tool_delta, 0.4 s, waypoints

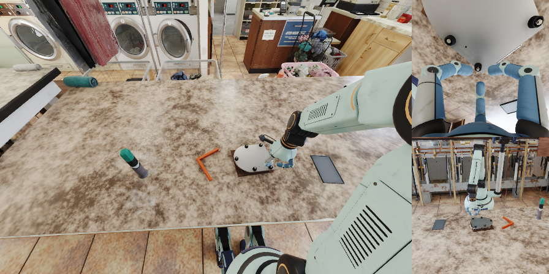R 304 562 296, -1 100 0, 91 1 41, 32, tips 0 -24 133, 20 12 133, -21 12 133. Base. Camera 639, 0 78 62, 100 0 0

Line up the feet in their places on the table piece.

R492498499500499501501t500500500i500500500m500500500 B500500500
